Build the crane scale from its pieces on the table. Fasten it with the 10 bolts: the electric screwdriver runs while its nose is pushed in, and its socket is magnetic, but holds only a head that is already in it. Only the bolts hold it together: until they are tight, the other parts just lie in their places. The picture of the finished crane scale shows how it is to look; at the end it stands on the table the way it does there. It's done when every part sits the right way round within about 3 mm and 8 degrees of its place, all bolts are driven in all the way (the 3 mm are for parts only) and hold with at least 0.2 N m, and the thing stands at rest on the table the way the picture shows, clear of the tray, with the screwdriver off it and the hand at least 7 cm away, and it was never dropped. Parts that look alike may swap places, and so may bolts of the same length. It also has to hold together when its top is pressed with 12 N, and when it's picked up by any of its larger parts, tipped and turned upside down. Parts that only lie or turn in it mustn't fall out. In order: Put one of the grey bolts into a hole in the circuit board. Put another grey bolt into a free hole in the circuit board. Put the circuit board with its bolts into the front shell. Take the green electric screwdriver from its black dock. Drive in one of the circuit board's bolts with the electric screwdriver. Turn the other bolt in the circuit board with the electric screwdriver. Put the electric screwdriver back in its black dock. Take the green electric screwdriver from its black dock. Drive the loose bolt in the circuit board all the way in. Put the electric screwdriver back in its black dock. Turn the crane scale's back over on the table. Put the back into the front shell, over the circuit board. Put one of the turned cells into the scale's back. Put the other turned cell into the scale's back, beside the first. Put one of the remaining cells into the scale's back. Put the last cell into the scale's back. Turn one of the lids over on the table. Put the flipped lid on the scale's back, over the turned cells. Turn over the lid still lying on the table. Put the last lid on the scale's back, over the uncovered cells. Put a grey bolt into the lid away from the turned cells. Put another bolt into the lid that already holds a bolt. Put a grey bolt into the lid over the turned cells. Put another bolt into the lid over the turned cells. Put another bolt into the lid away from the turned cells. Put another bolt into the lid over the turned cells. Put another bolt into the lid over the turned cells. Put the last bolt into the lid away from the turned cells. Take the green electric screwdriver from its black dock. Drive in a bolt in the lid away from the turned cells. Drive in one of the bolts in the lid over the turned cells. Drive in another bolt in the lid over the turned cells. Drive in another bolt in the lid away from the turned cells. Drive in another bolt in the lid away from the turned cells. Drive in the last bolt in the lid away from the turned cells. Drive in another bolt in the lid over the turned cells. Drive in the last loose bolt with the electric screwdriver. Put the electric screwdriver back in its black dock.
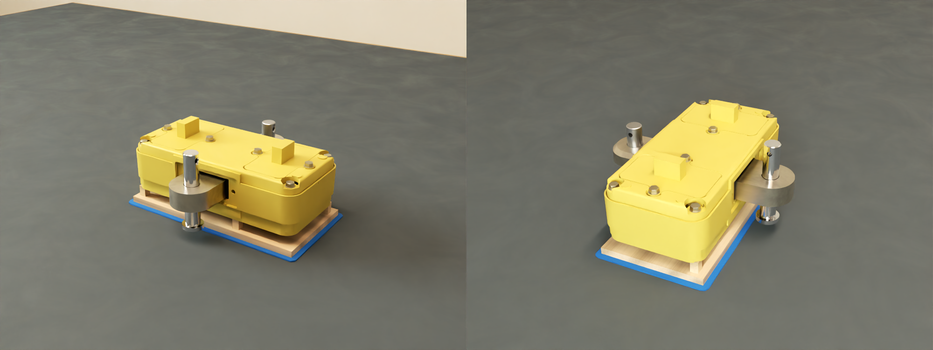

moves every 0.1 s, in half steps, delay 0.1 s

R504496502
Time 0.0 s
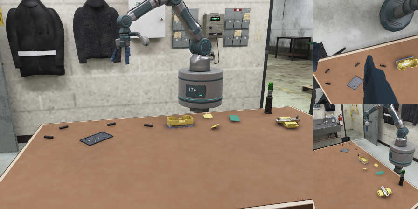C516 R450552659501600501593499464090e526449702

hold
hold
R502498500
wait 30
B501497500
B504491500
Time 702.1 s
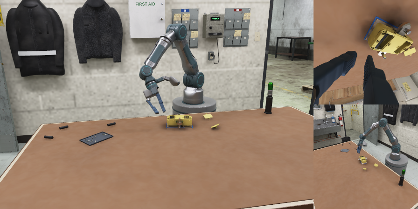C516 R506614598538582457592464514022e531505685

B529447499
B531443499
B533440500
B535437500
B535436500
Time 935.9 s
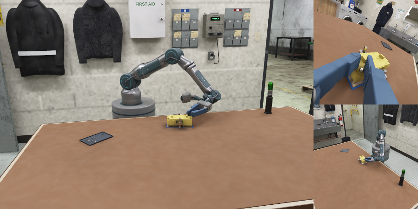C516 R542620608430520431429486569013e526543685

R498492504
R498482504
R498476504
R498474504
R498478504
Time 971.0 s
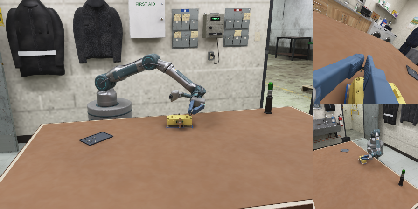C516 R544613593471520407405481526006e487551684

R500506504
R498506506
R496508504
R498508504
R498508504
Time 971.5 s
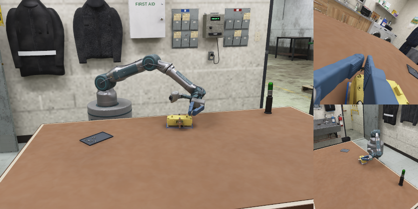C516 R544615593471520407405481526006e488553684

R498508504
R496508504
R496506502
R498504502
R500502502
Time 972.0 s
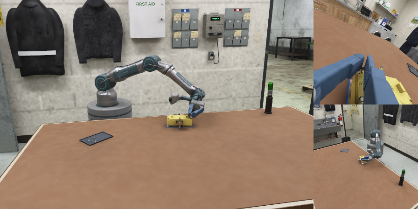C516 R544618594471520407405481526006e488554684

R500502502
R498500502
R496500500
hold
R498498500
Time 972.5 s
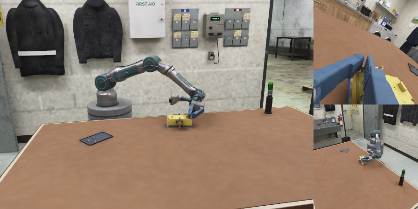C516 R544619593471520407405481526006e489555684

R498500500
hold
R498500500
R498496502
hold
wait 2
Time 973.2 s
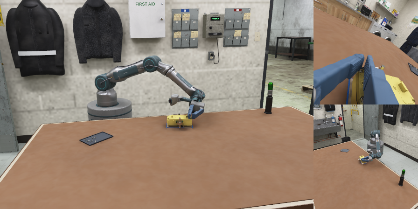C516 R544619593471520407405481526006e489555684

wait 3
R498498502
R498500504
hold
R498500504
R498500504502498500500
hold
R498496502
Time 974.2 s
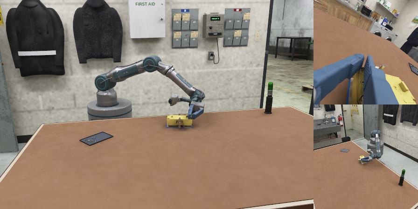C516 R544620593472521406405481525006e489555684

hold
R498496502
R498498500
hold
hold
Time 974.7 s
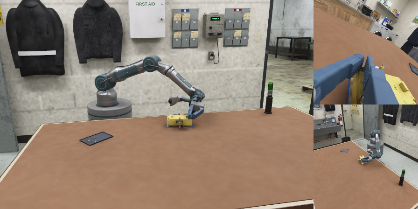C516 R544620593472521406405481525006e488554684

hold
hold
hold
R498498502500500500514
R498496502500500500507
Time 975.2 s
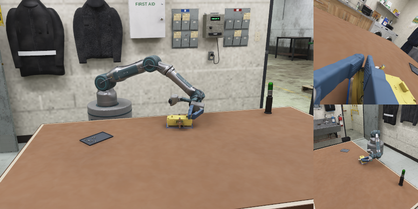C516 R544620593472521406405481525006e488554684

hold
hold
hold
hold
hold
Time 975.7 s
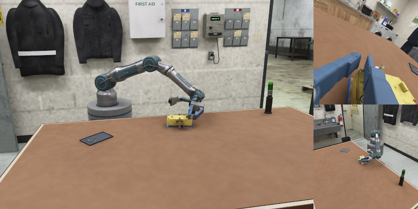C516 R544620593472521406405481525013e488554684

hold
hold
hold
R496494502
R496486502
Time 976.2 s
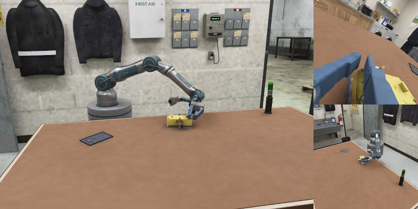C516 R544620593472521406405481525013e488554684

R496476504
R498472504
R500476502
R500482502
hold
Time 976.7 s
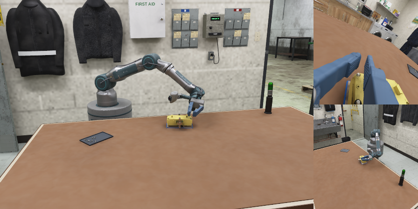C516 R543615593472521406405481524013e487551684

hold
hold
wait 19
R496490500500502498500
R490482497500504498500
R472476493504510494500
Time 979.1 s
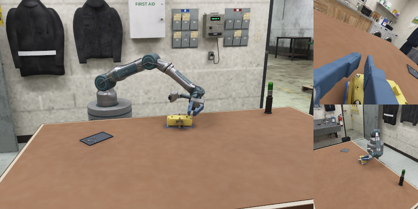C516 R543615593472521407405481525013e487551684

R453478486509518488504
R427486476515528483500
R409498471519536477500
R398504465521542475500
R398504463521544473500
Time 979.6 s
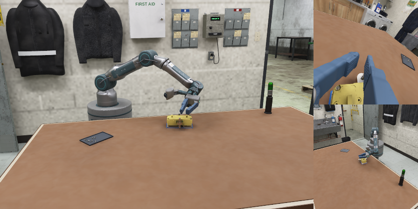C516 R529611588457534416410489542017e481544680

R400502465522544471500
R400496467520542471500
R399496471518542471500
R399498475516544471500
R399502473514544469500
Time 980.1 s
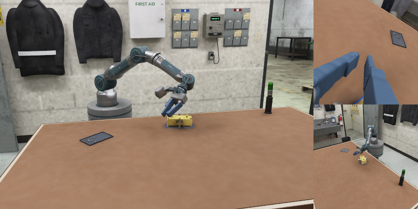C516 R503612579442560445431499572017e470537668

R399502469512544469500
R400500467510544468500
R402500467510544466500
R403502469508542466500
R405502469506542466500
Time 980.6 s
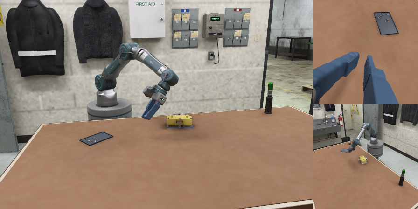C516 R479613571445579472461506592017e453531656

R407502469504544466500
R406498467504544466500
R406498463502542466500
R408498461500544466500
R408496463498544466500
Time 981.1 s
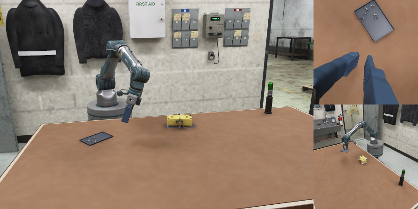C516 R453615561468595496506506600017e434527647

R408494465498542468500
R415502470497538472500
R427516474497532476500
R451532483497522482500
R470542492499512490500
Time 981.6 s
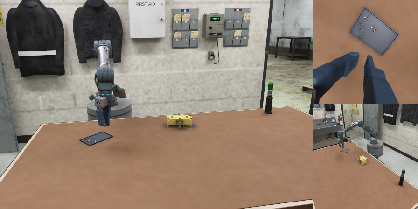C516 R431616552495600501543501590017e416527642

R490540497498506496500
R498530500
R500512502
R498502504
hold
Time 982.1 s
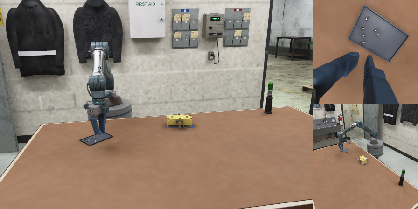C516 R427625551500600501548499588017e413529639

hold
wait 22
R498498500500500500495
R490504495
R478512493500500500483
R464522490
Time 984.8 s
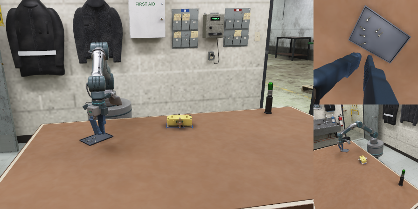C516 R426626550500600501548499588002e413529639

R459528488
R462532490500498500500
R472530495
R488522499
R498514504
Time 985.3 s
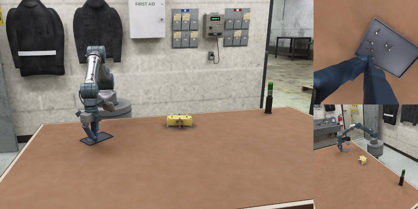C516 R418634547500600501547499588000e409534635

R502504508
R503500512
R507500518
R511500525
R515500527
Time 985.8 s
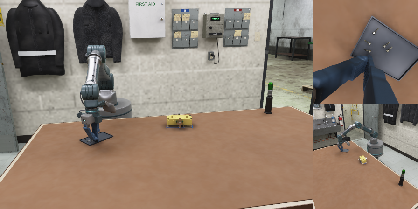C516 R418636549500600501548500588000e409533636

R515498529
R513498527
R511498523
R507494514
R504490508
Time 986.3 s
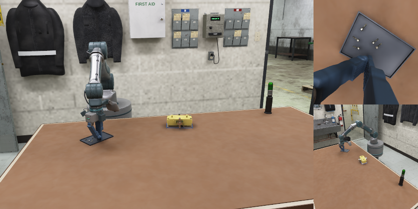C516 R422636555500600501548500588000e411528639

R500484502
R498482500
R498482500
R498486502
hold
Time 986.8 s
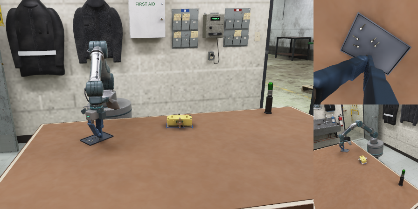C516 R422633555500600501547499588000e411527640

hold
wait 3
R500494502500502500500
R500488504500506500500
R498484504500518500500
R494480504498536500500
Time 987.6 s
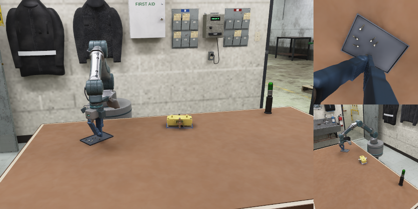C516 R422631555499600501550499586000e411527641

R492482504498554500514
R490488503500570500507
R490494503500580500500
R490496501500584500500
R490494503498584500508
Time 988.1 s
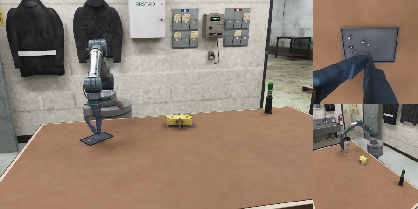C516 R420629556499600501590500545004e410525642

R490494503498584500500
R490494503498584498500
R490494503500584498500
R490494505500584500508
R490492505500584500500
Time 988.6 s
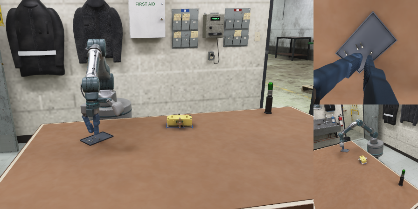C516 R418628556500600501595500469017e408524642

R490492507498584500500
R490494505498584500500
R490494503500584500500
R488494503500584500500
R488494505500584500500
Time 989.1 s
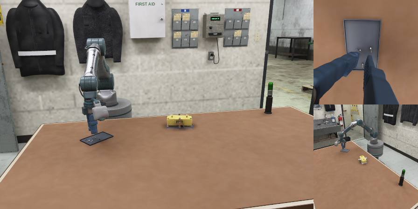C516 R415627556500600501547501411017e407523643

R490494505500584500500
R492494504500580500500
R492494504500576502500
R492492504500564502500
R492494504500546500500
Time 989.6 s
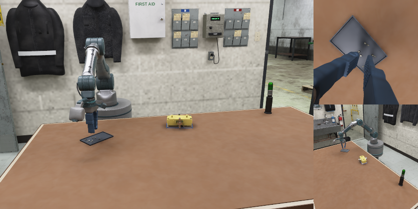C516 R413626557500600501475501403017e406523644

R494496502500528500500
hold
hold
R500496504
hold
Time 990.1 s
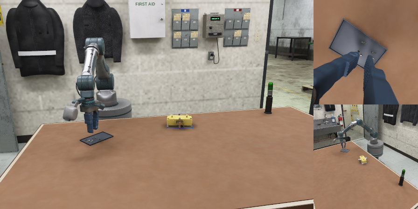C516 R412626557500600501459501409017e406523644

hold
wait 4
R500498502498500500500
R504502500494502502500
R512508499488504505500
R522518497477506511500
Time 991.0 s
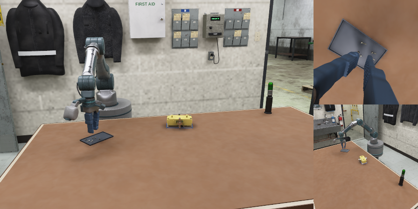C516 R413627556499600498458498409017e406522644

R528526497469506514500
R526528497471506515500
R520528497477506511500
R512522497486502505500
R506512500494500502500
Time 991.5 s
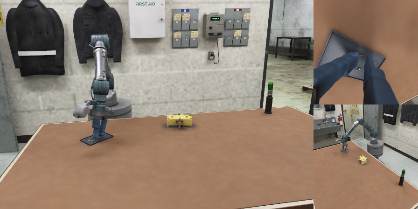C516 R419634555488597477455474415017e412518649

R500502500
hold
R498498502
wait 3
R500500504
R502502504
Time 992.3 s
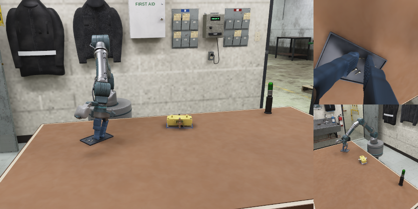C516 R419635555487596476455473415017e413519648

R502504504
R500504502
R500502502
R500502500
R500496502
hold
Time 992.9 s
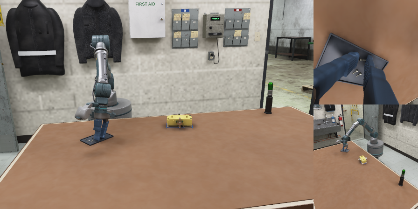C516 R420637555488596476455473415017e414519648

hold
R498498502
hold
hold
R500498502500500500496
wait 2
R498498502496500502500
R498498502490500505500
